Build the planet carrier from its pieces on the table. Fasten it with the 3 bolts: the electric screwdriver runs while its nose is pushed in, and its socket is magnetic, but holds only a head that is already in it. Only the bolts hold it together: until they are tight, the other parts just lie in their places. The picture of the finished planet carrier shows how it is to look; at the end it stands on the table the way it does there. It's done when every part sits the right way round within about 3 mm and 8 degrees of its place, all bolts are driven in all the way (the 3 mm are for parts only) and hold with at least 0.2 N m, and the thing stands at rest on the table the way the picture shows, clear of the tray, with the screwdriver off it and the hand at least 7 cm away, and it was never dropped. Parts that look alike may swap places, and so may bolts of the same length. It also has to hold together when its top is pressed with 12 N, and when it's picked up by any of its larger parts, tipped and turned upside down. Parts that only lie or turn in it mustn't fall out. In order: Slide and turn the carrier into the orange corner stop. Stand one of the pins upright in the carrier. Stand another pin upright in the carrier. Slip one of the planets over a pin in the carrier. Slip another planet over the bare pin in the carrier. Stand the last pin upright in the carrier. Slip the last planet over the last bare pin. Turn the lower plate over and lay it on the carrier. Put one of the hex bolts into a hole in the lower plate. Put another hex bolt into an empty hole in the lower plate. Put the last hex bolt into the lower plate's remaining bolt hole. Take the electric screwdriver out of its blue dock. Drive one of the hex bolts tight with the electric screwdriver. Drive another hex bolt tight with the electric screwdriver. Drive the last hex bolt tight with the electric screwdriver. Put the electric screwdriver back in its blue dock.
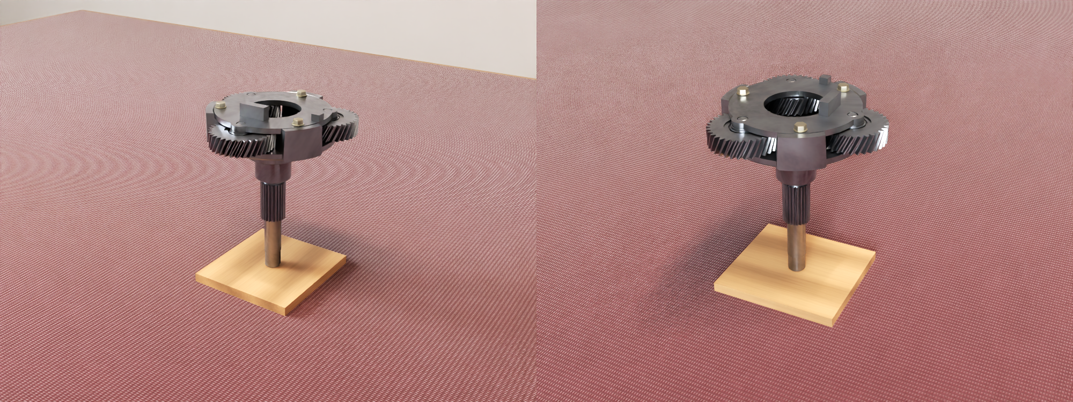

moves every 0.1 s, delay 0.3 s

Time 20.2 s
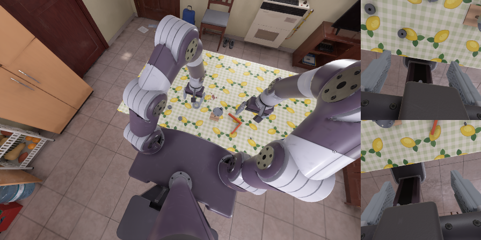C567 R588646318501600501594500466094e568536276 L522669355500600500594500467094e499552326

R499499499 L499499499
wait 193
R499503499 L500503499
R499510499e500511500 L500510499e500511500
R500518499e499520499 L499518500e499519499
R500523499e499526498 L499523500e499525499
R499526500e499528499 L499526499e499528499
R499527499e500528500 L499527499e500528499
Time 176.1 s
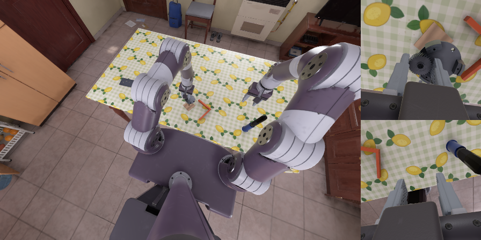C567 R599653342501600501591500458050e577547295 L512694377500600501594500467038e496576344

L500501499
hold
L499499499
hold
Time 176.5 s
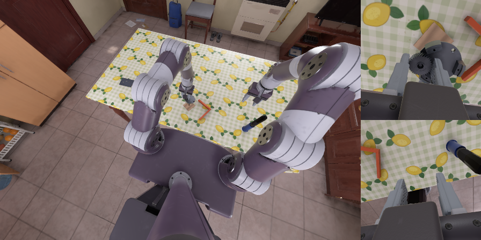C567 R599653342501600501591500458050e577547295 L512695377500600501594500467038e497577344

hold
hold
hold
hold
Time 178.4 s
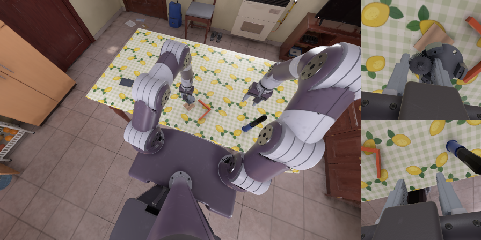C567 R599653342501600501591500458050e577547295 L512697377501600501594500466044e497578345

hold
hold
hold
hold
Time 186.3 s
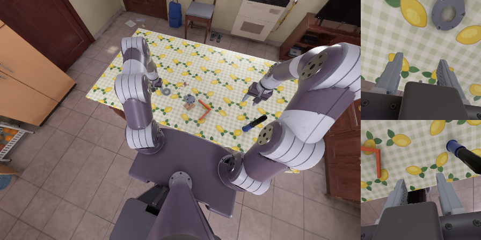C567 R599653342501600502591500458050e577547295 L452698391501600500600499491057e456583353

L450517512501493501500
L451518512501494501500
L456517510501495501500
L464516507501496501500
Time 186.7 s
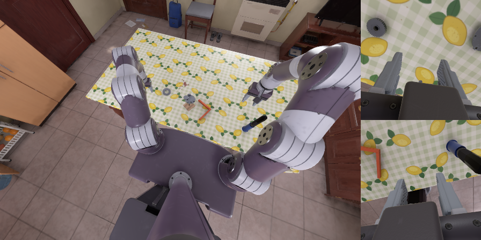C567 R599653342501600502591500458050e578547295 L431705397501600500600499502058e443595354

L478514504
L490512502501499501500
L498506501
L500501500
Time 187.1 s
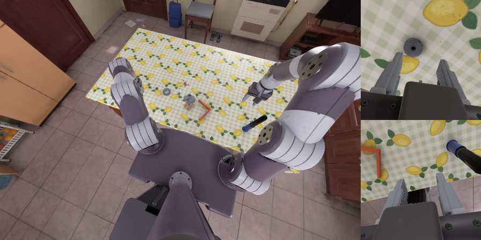C567 R599653342501600501591500458050e578547295 L414713400501600500600499508058e435609353

L501499499
hold
hold
hold
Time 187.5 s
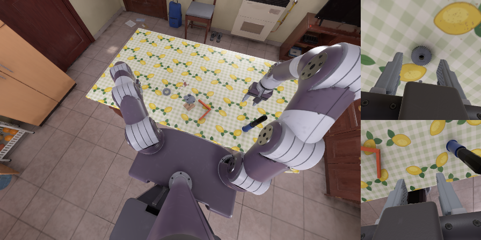C567 R599653342501600501591500458050e578547295 L412715401500600501600500509058e434612353

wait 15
L500500499500500500503
L501502499
L501505499500500500494
L501510500
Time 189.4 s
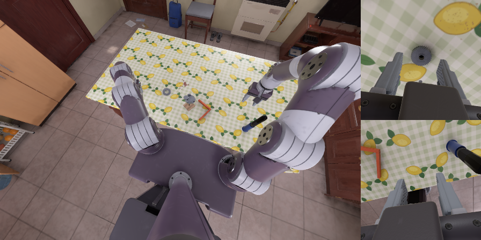C567 R599653342501600501591500458050e578547295 L412715401500600501600500509058e435612353

L501511500
L501509499
L501506499
L501503498
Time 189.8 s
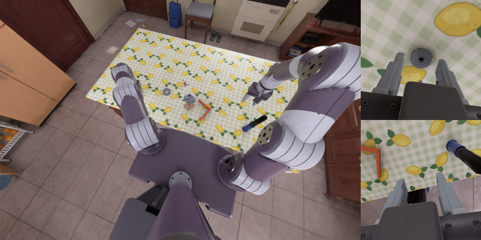C567 R599653342501600501591500458050e578547295 L412719401500600501600500509054e435617353

hold
hold
L500499499500500500460
L500499499500500500460
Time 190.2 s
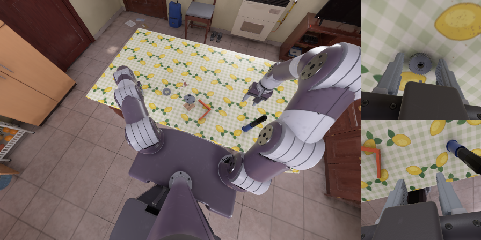C567 R599653342501600501591500458050e578547295 L413722401500600501600500509054e435619353

L501499499500500500460
L501499499500500501490
L501499499500500501490
L501498499500500500490
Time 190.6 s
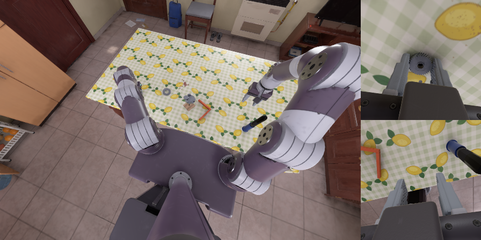C567 R599653342501600501591500458050e578547295 L412722401500600501600500509038e435619353

L500496499
L500493499
L500491498
L501488498
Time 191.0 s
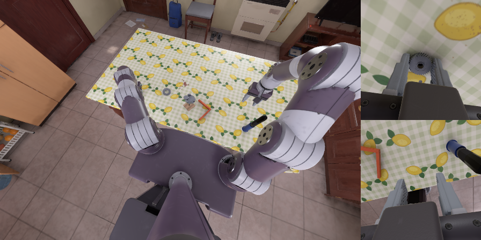C567 R599653342501600501591500458050e578547295 L412721401500600501600500509038e435618353

L501486499
L501489499
L500495499
hold
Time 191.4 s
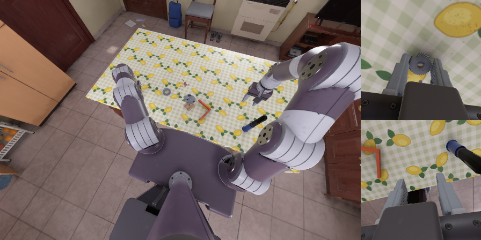C567 R599653342501600501591499458050e578547295 L413717401500600501600500509038e435614353

hold
hold
hold
hold
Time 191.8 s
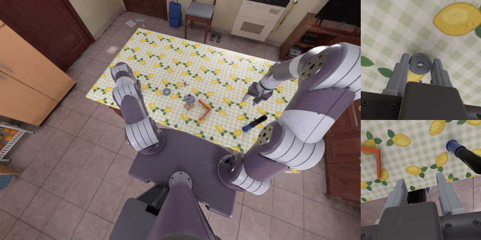C567 R599653342501600501591500458050e578547295 L412716401500600501600500509038e435613353

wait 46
L501497499
L503494498
L507490497500501500500
L514488494500504500500
L523487491500507500500
L533485488500511500500
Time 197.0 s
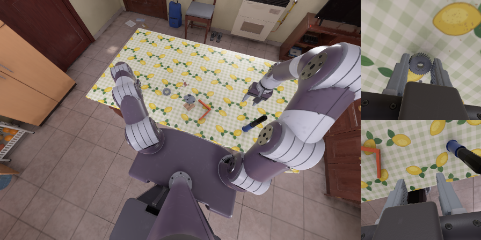C567 R599653342501600501591499458050e578547295 L413715401500600501600500509038e436610353

L542482485500514500500
L546481484500517499500
L548480483499519499500
L550480482499520499500
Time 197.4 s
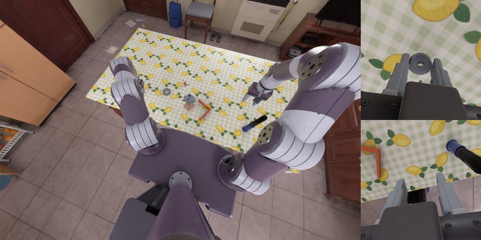C567 R599653342501600501591499458050e578547295 L425710397499600502600501496038e443597353

L550481482499521500500
L549481483499522500500
L549482483499523499500
L550484482499524499500
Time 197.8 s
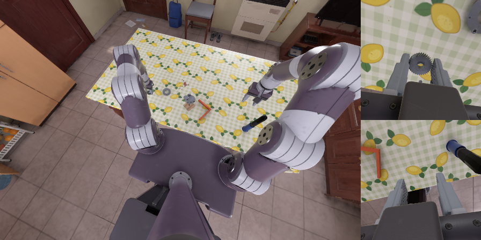C567 R599653342501600501591499458050e578547295 L445702390500600502595501468038e455584352

L551485482500524499500
L551488482500523499500
L552490482499523499500
L552491482499522499500
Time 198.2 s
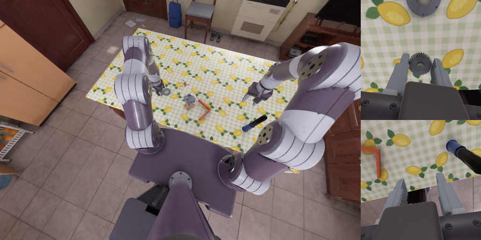C567 R599653342501600501591499458050e577547295 L467695383500600501578501438038e469575348

L552492483499522499500
L552492483500521499500
L551492483500520499500
L551492482500518499500
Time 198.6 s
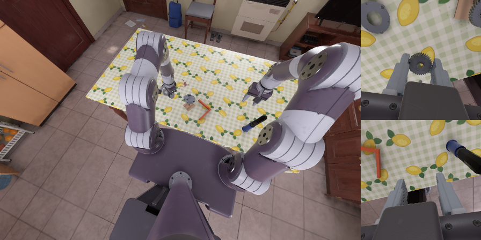C567 R599653342501600501591500458050e577547295 L489691376500600501554501416038e483571344

L548494484500515499500
L539500486500512499500
L529505490499508499500
L516508495500504499500
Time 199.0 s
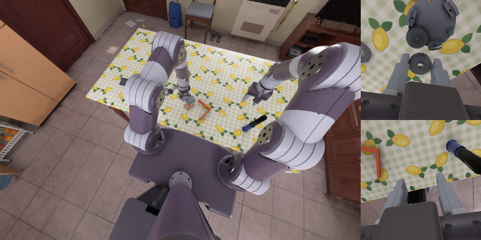C567 R599653342501600501591500458050e577547295 L511688369500600501528501404038e497569338

L505508498
L500504499
L499501499
hold
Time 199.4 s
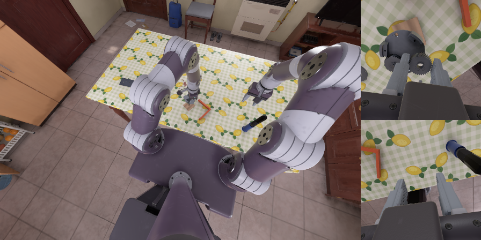C567 R599653342501600501591500458050e577547295 L521690366501600501518501402038e502572337

hold
hold
hold
hold
hold
